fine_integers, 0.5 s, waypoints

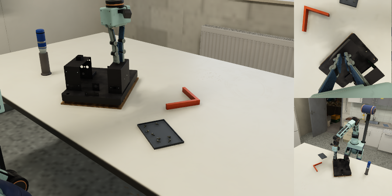R 539 -105 162, 1 -4 -100, -100 -6 0, 12. Base. Camera -203 -953 514, 66 62 -42, 69 -73 0
53913,-10523,16191,22673,-21426,448,1249,0,0,0

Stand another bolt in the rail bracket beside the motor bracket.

53836,-9762,16951,20469,-19342,4472,911,-1,-17,0
